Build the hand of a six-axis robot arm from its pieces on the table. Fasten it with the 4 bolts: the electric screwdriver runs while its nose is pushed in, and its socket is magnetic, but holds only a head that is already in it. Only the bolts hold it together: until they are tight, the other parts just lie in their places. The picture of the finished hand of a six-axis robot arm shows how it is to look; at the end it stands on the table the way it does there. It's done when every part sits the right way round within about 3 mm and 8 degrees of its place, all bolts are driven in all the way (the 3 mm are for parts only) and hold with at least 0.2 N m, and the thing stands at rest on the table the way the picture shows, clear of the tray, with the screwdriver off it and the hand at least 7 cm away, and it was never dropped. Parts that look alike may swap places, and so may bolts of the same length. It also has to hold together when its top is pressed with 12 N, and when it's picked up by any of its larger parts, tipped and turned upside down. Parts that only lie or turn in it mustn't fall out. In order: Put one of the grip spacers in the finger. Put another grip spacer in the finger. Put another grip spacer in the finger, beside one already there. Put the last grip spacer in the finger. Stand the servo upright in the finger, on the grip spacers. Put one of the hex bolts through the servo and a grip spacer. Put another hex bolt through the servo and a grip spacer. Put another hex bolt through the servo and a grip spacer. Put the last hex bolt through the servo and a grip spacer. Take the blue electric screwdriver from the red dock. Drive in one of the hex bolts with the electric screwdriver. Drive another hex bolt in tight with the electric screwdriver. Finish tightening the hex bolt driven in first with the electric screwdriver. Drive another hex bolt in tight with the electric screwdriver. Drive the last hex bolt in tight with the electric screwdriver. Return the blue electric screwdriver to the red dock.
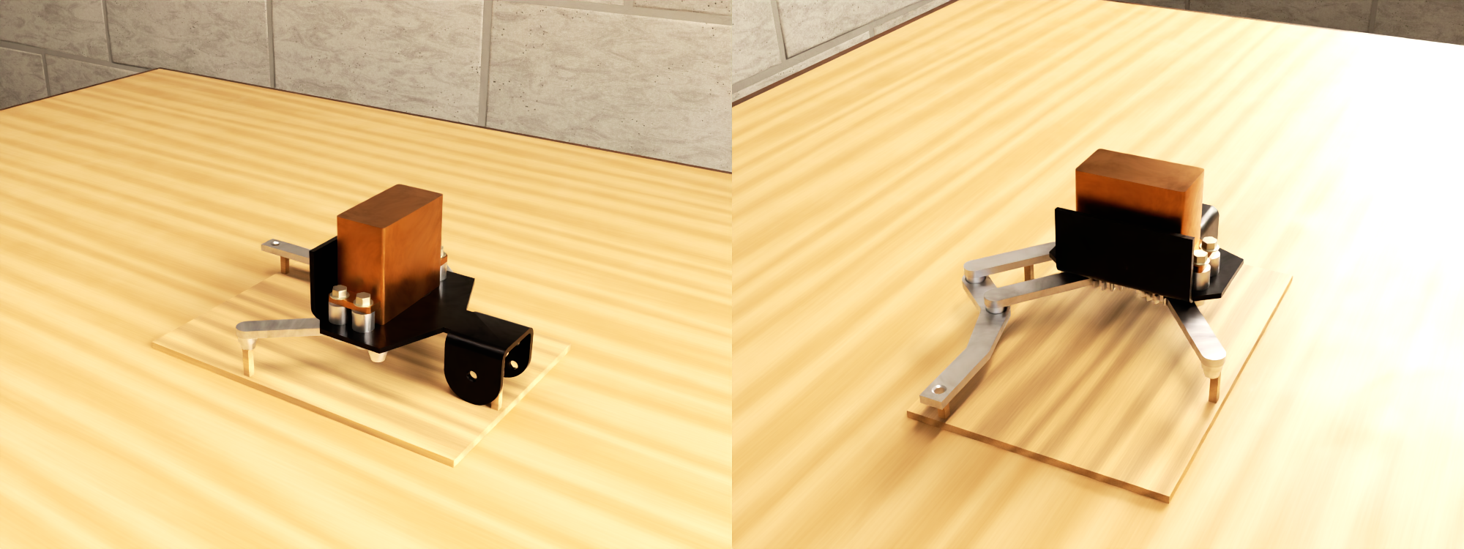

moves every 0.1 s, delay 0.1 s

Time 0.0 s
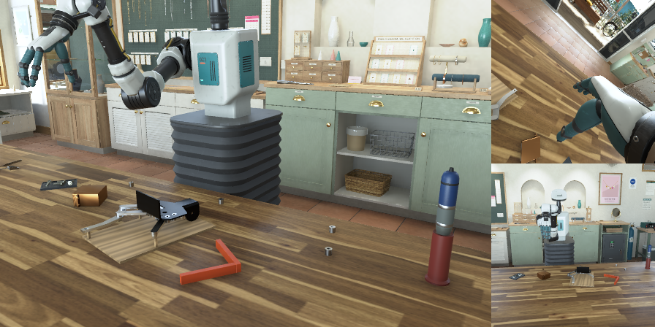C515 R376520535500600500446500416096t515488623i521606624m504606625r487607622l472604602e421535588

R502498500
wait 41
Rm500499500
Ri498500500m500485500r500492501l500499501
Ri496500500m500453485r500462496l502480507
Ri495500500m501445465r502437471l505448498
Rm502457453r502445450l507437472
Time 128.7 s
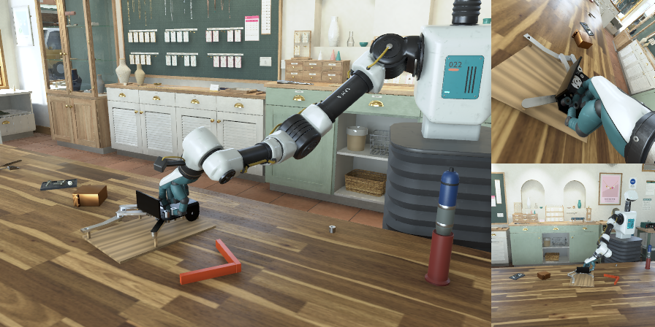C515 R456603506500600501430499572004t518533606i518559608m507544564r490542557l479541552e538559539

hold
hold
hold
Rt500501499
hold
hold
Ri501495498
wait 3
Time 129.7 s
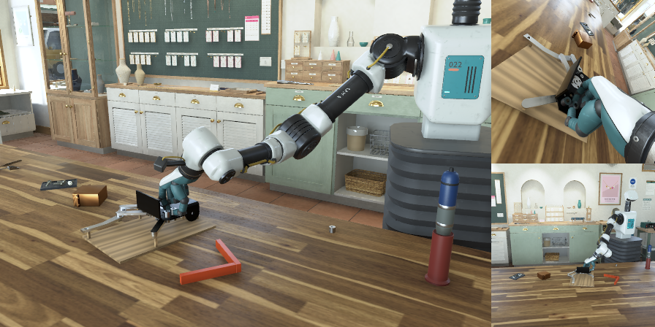C515 R456603506500600501430499572004t518533606i519559608m507544564r490542557l479541552e538559539

hold
R502499501
hold
hold
hold
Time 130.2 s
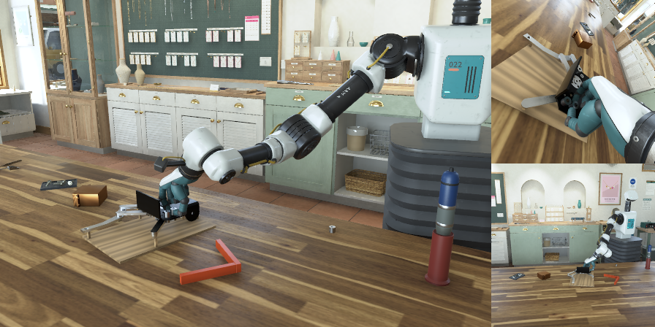C515 R456603506500600501430499572004t518533606i519559608m507544564r490542557l479541552e538559539

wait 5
Ri500496498
Rt500501500i500499500
Rt500499500i500501500
Rt500497501i500503500
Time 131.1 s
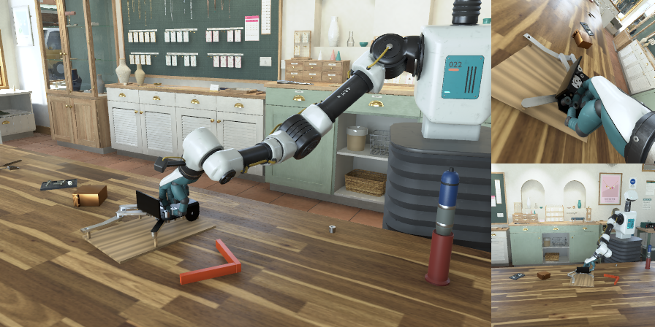C515 R456603506500600501430499572005t518533606i518560608m507544564r490542557l479541552e538559539

hold
Rt500498500
Rt500497500i500505500m500499503r500500502l500499502
Ri499504500m500499506
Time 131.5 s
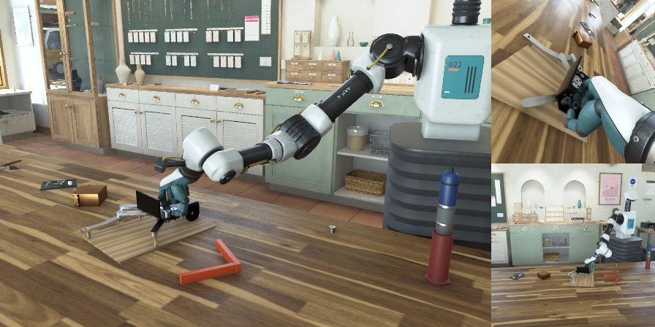C515 R456603506500600501430499572010t518529607i518563608m507544565r490542558l479541552e538559539

Rt499499500m500500506r500498506l500499505
Rm500500506l500499504
Rm500500504r500500504l500499504
R502497501m500500503r500500502
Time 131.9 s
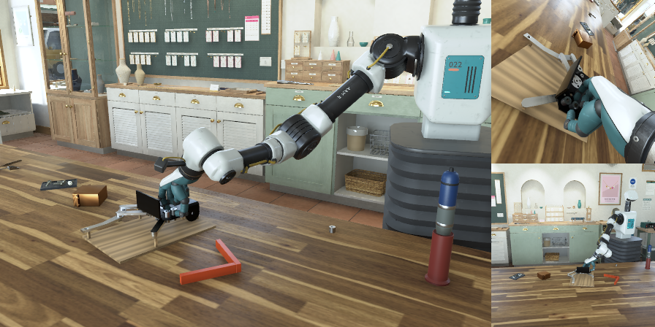C515 R456603506500600501430499572012t517528607i517566608m507543572r490541563l479539557e538559539

R502494501r500500502l500500502
R502489500
R502484500t500498500i500502500r500500502
R501478501m499500501
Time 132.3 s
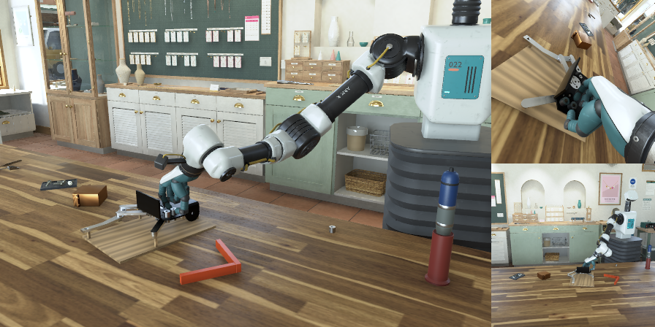C515 R456600506500600501430499572012t517528607i517566608m507544573r490541565l479539559e537558540

R500473502
R500471502
R501472501
R501477500
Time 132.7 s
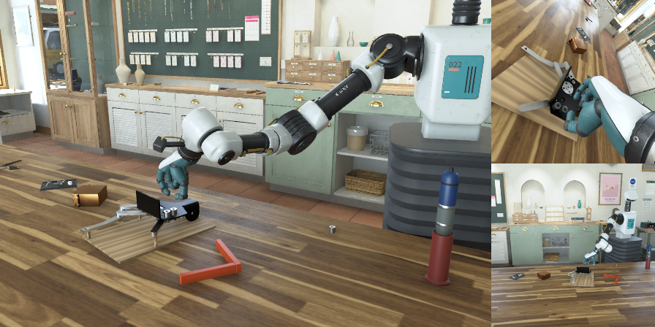C515 R456589507500600501430499572015t517526607i517568608m506544574r490541566l479539559e535555541

R502484500
R502492501
R502496501
hold
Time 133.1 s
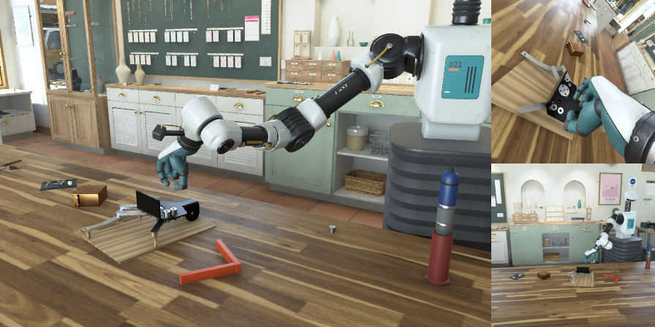C515 R456585506500600501430499572015t517526607i517568608m506544574r490541566l479539559e534554541

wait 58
R503498499500499500500
R507496492500496500500
R513495483500492500500
R520495473499489500500
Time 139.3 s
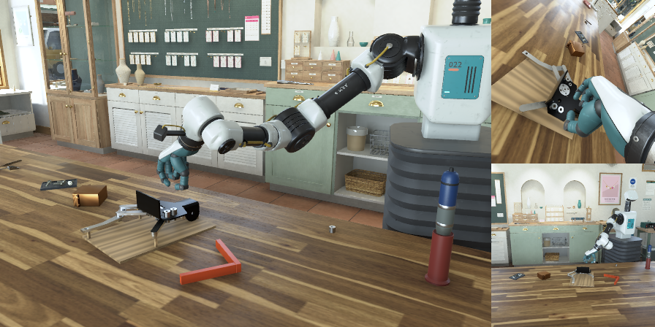C515 R458585504500600501427499569015t517526607i517568608m506544574r490541566l479539559e535555540

R524496466499486500500
R526495463500485500500
R527495463500484500500
R528496465500484500500
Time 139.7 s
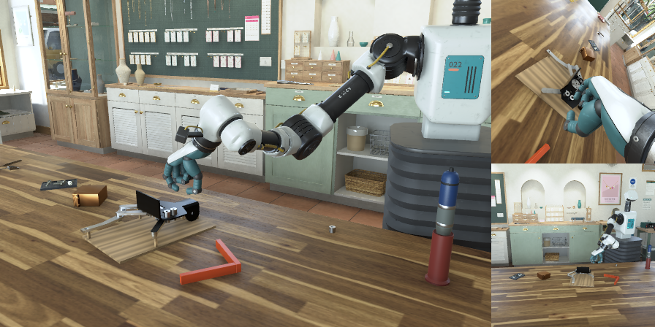C515 R467584490500600501415500553015t517526607i517568608m506544574r490541566l479539559e541560534

R528496467500484500500
R528496465500484500500
R527496464499484500500
R528496463499484500500
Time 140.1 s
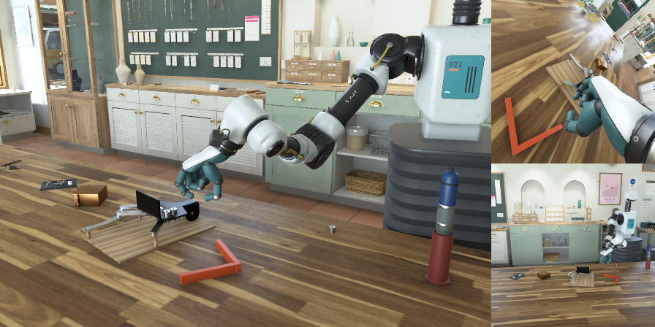C515 R479583475500600501405499532015t517526607i517568608m506544574r490541566l479539559e549564526

R528495463500484500500
R528495464500484500500
R528496465500484500500
R529495465499484500500
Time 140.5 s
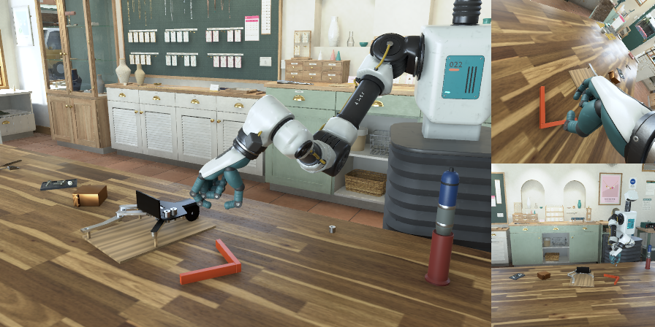C515 R490582459500600501400500508015t517526607i517568608m506544574r490541566l479539559e557566517

R529495466499484500500
R528494468500485500500
R524495472500487500500
R518495478499490500500
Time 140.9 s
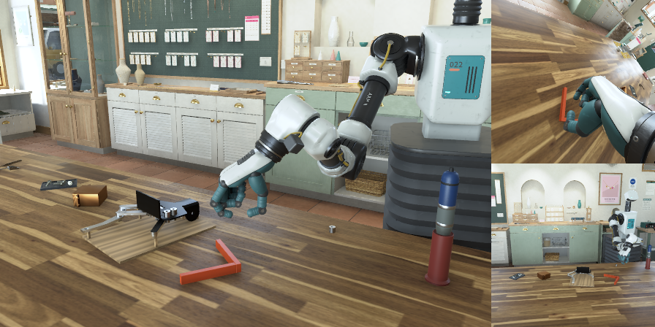C515 R502580445500600501401500486015t517526607i517568608m506544574r490541566l479539559e566566509

R512496487499494500500
R506497494
R502497499500499500500
R501498501
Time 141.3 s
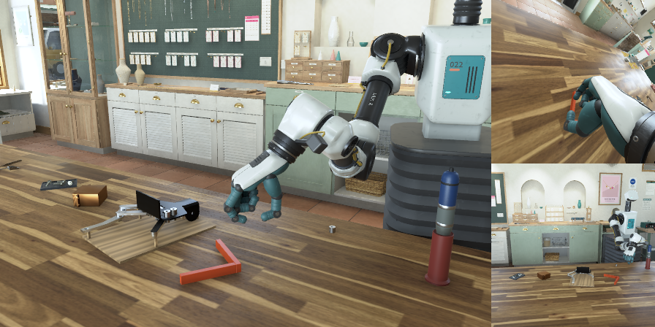C515 R506579440500600500402500479015t517526607i517568608m506544574r490541566l479539559e568565507

hold
hold
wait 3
B499502498
B497507493
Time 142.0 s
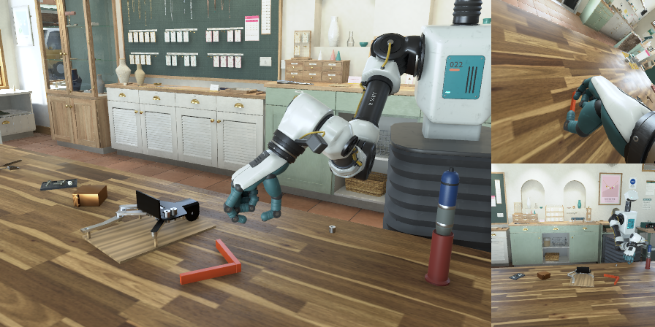C515 R505580440500600500402500478015t517526607i517568608m506544574r490541566l479539559e568565507

B493515486
B490524478
B487532470
B484539463
